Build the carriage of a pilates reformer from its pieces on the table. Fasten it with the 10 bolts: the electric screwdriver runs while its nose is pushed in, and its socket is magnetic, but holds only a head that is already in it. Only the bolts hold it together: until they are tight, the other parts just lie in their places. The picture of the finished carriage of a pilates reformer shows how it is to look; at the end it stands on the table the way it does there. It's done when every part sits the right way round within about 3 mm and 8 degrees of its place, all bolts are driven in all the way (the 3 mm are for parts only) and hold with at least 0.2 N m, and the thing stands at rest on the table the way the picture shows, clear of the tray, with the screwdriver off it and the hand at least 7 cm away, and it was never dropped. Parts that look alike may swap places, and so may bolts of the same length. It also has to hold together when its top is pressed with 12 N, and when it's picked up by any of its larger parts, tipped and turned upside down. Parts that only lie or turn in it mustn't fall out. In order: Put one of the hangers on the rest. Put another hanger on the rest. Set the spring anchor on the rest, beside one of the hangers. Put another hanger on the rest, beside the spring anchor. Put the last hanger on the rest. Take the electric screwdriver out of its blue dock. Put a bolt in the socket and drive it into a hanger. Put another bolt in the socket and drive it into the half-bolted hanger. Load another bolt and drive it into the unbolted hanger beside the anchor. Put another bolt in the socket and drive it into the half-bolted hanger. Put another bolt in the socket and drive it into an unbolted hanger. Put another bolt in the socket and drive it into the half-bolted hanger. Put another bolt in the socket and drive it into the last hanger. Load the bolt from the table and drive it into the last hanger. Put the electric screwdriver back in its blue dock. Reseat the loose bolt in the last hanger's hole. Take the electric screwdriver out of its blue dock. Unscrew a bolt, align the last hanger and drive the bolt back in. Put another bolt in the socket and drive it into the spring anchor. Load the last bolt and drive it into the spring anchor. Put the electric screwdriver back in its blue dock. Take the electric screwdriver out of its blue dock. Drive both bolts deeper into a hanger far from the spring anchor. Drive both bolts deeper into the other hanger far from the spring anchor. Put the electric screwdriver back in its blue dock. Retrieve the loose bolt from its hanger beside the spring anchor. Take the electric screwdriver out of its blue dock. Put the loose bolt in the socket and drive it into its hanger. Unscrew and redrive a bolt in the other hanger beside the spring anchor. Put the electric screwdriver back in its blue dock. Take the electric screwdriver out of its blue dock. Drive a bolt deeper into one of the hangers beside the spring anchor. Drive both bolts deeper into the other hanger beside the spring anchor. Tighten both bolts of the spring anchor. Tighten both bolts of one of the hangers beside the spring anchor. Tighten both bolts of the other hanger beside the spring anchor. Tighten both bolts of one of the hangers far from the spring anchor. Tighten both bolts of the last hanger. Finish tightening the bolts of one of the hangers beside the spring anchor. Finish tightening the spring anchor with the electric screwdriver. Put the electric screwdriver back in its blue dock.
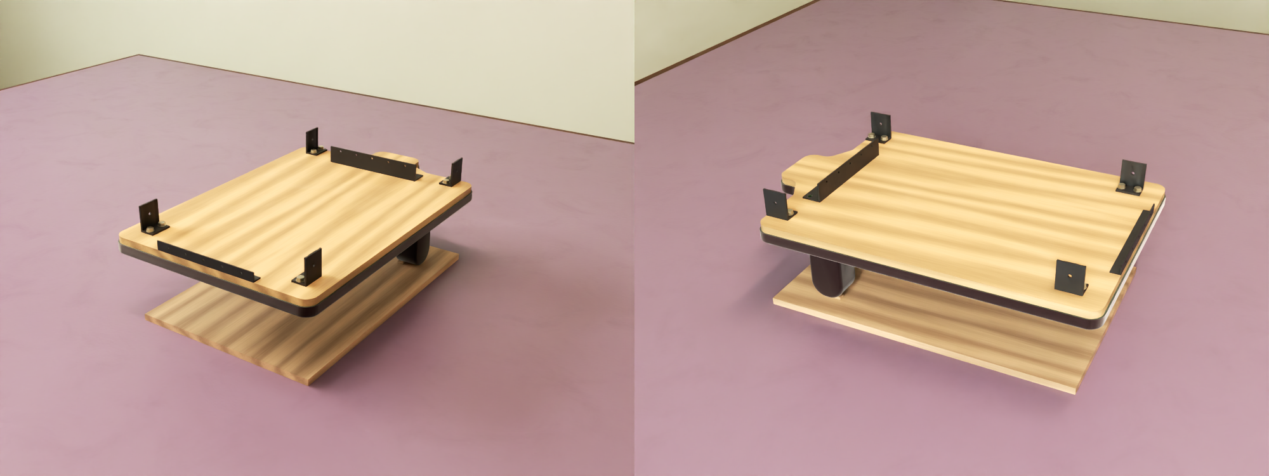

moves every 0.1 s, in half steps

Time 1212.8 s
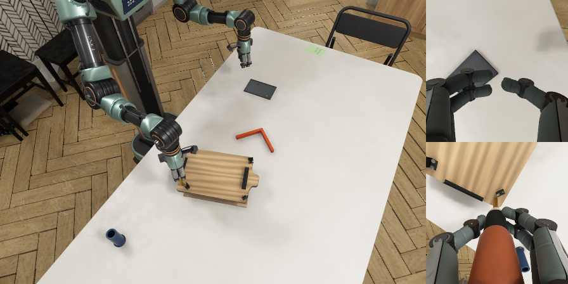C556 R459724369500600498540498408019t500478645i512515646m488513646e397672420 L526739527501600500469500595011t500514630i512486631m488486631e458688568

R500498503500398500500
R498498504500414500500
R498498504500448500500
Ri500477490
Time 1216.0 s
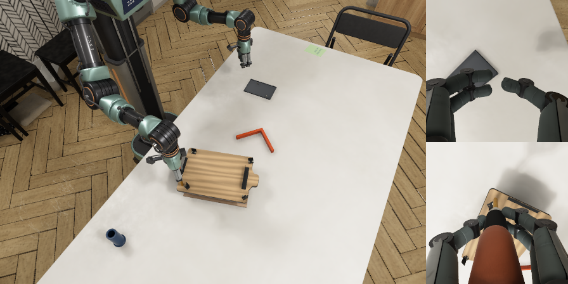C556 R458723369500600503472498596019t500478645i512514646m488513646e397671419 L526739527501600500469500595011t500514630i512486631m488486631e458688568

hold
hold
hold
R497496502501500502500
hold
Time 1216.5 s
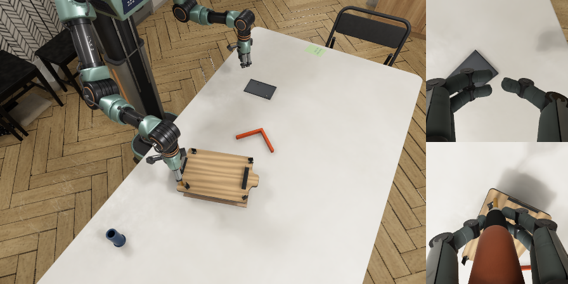C556 R458723369500600503472497596019t500478645i512514646m488513646e397671419 L526739527501600500469500595011t500514630i512486631m488486631e458688568

R498494501500508500500
R498494501500514500500
R497494502500506500500
R497492502500496503500
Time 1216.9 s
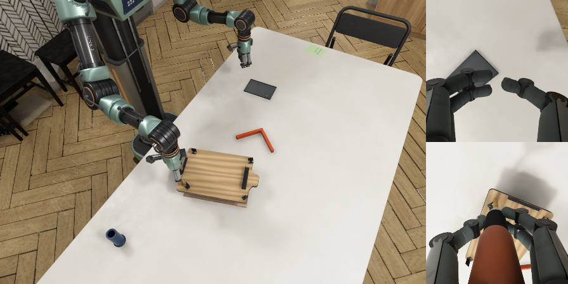C556 R458723369500600503478497597019t500478645i512514646m488513646e396671418 L526739527501600500469500595011t500514630i512486631m488486631e458688568

R500492503500500503500
R500492503500508500500
R500490503500504500500
R500490503500494500500
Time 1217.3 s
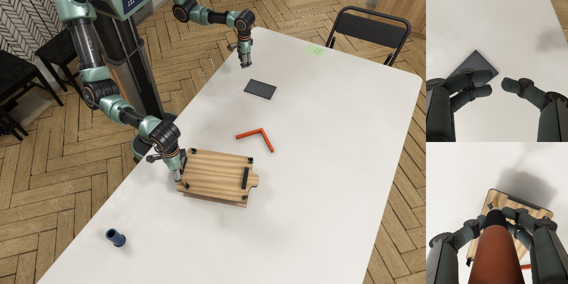C556 R458723369500600503479497598019t500478645i512514646m488513646e397671418 L526739527501600500469500595011t500514630i512486631m488486631e458688568

R500490503500496500500
R500494503500504500500
R500494503498504501500
R500494503498498501500
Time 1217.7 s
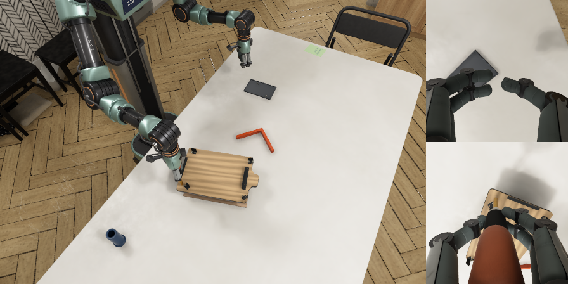C556 R458722369499600503479497598019t500478645i512515646m488513646e397671418 L526739527501600500469500595011t500514630i512486631m488486631e458688568

hold
hold
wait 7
R498494501
R498492501
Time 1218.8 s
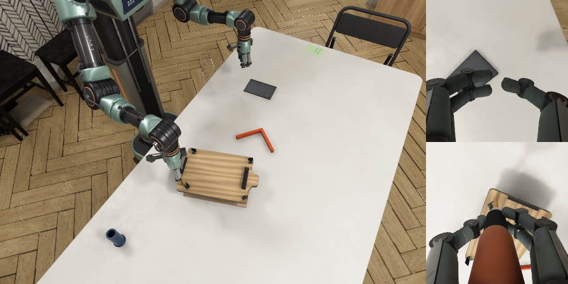C556 R458722369499600503477497597019t500478645i512515646m488513646e397671418 L526739527501600500469500595011t500514630i512486631m488486631e458688568

hold
R498492504
hold
hold
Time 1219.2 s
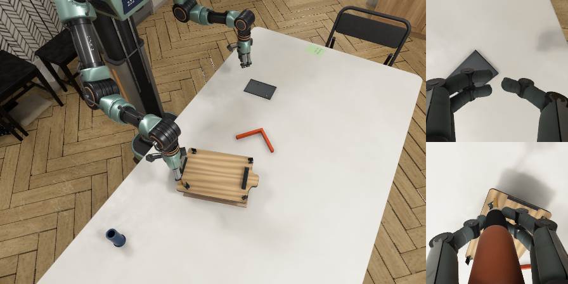C556 R458722369499600503477497597019t500478645i512515646m488513646e397671418 L526739527501600500469500595011t500514630i512486631m488486631e458688568

hold
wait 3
R500496503499504498500
R500496503499538498500
R500496503500578500500
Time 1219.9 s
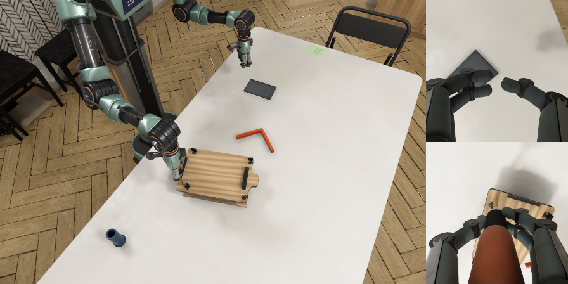C556 R458722369500600502494498600019t500478645i512515646m488513646e397671418 L526739527501600500469500595011t500514630i512486631m488486631e458688568

R500496503500600500500
R500496503500606500500
R498496501500606500500
R498494501500606500500
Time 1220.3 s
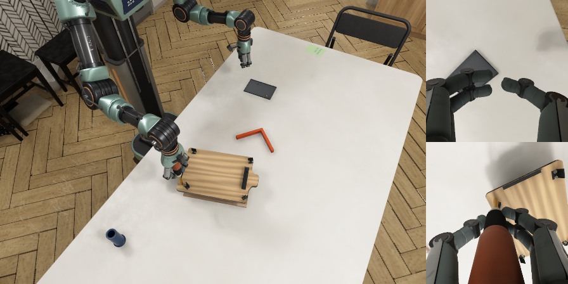C556 R459722369501600502563498578019t500478645i512515646m488513646e396671418 L526739527501600500469500595011t500514630i512486631m488486631e458688568

R498494501500604500500
R498496501500606500500
R498496501500606500500
R500494503500606500500
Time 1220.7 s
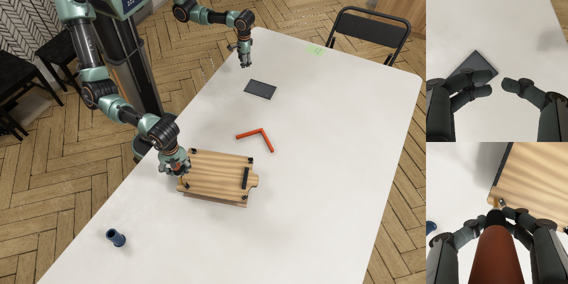C556 R459722369502600500599498514019t500478645i512515646m488513646e396672419 L526739527501600500469500595011t500514630i512486631m488486631e458688568

R501494502500606500500
R501496502500604500500
R498496501498604501500
R497496502498606501500
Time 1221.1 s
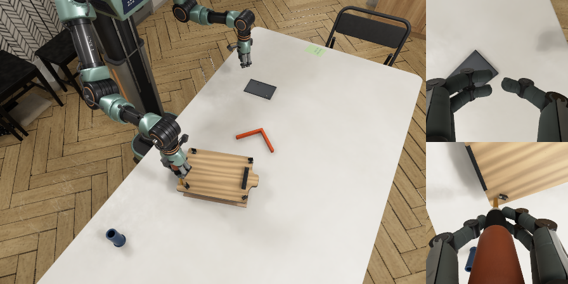C556 R459722369501600499582498443019t500478645i512515646m488513646e396672419 L526739527501600500469500595011t500514630i512486631m488486631e458688568

R498496501499606498500
R500496503499606498500
R497496502500606500500
R497494502500606500500
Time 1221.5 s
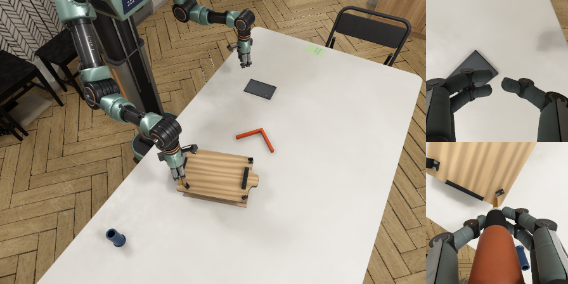C556 R459722369500600498522498402019t500478645i512515646m488513646e397672419 L526739527501600500469500595011t500514630i512486631m488486631e458688568

R497496502500608500500
R498496504500606500500
R498496504500604500500
R500494503500606500500
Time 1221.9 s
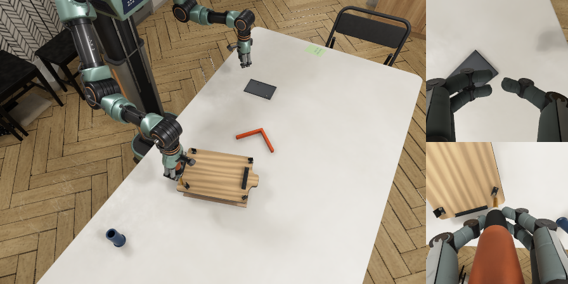C556 R458722369498600498449498414019t500478645i512515646m488513646e398672419 L526739527501600500469500595011t500514630i512486631m488486631e458688568

R500496503500608500500
R498496504500604500500
R498494504498606501500
R497494502498604501500
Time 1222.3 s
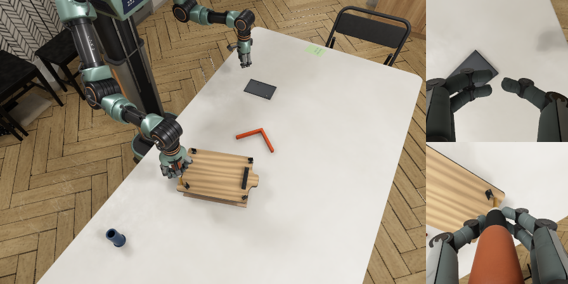C556 R458722369497600500404497471019t500478645i512515646m488513646e398671419 L526739527501600500469500595011t500514630i512486631m488486631e458688568

R500494503500604500500
R500496503500602500500
R500496503500570500500
R498496504500532500500
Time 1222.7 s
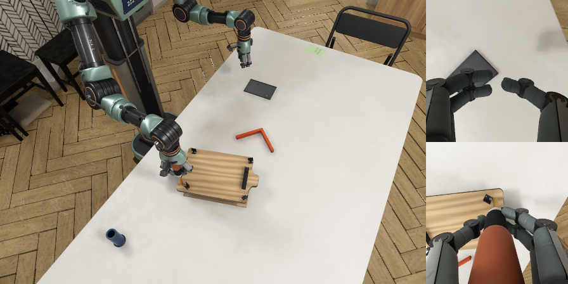C556 R458722369497600502404497528019t500478645i512515646m488513646e398671418 L526739527501600500469500595011t500514630i512486631m488486631e458688568

hold
hold
hold
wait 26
R500498503
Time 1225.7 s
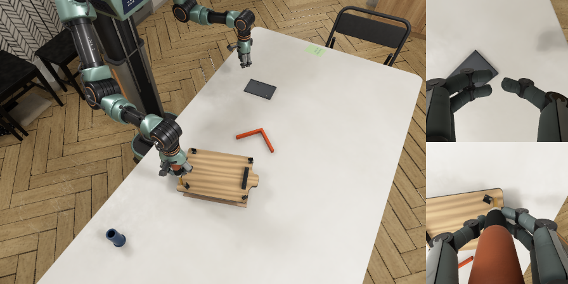C556 R458722369497600502404497529019t500478645i512515646m488513646e398671418 L526739527501600500469500595011t500514630i512486631m488486631e458688568

R498500504497500500500
R498502504
R497502502
R500502503m500472485
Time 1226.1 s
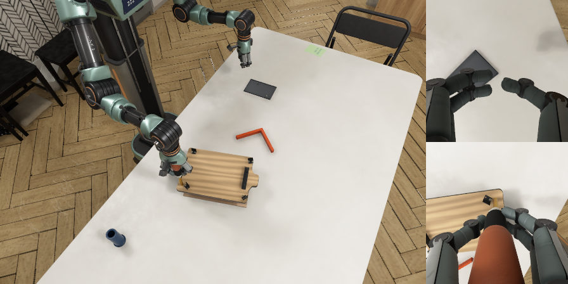C556 R458723369497600501404497529019t500478645i512515646m488513646e398672419 L526739527501600500469500595011t500514630i512486631m488486631e458688568

hold
R500500503
hold
hold
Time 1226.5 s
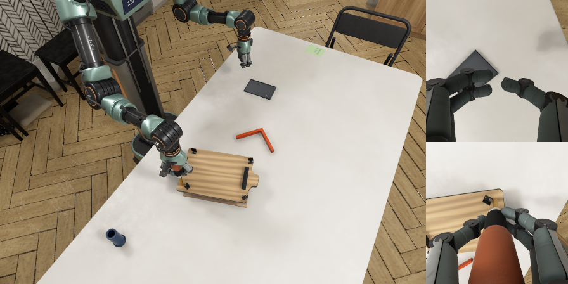C556 R458723369497600501404497529019t500478645i512515646m488513646e398672419 L526739527501600500469500595011t500514630i512486631m488486631e458688568

hold
hold
hold
hold
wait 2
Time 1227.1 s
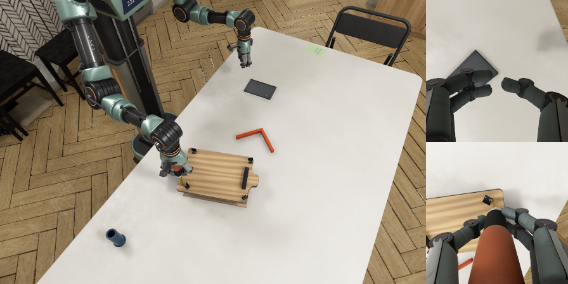C556 R458723369497600501404497529019t500478645i512515646m488513646e398672419 L526739527501600500469500595011t500514630i512486631m488486631e458688568

R497496502500478500500
R497496502500440500500i500476489
R498496501500410500500
R498496501500402500500
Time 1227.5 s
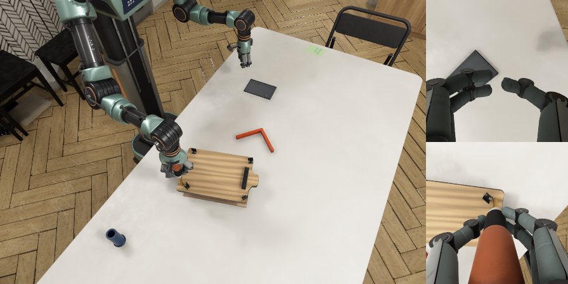C556 R458723369497600500400497494019t500478645i512514646m488513646e398672419 L526739527501600500469500595011t500514630i512486631m488486631e458688568

R498496501500400500500
R498496501499400498500
R500496503499398498500
R500496503500398500500
